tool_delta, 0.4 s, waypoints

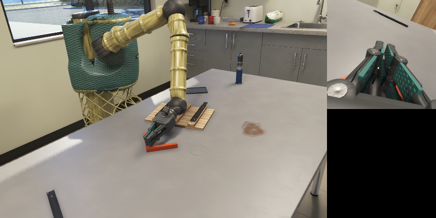R -93 563 924, -56 27 -78, -82 -1 58, 5. Base. Camera 1374, -3 42 91, 100 6 0

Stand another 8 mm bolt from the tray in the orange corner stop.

R500500500501499500515
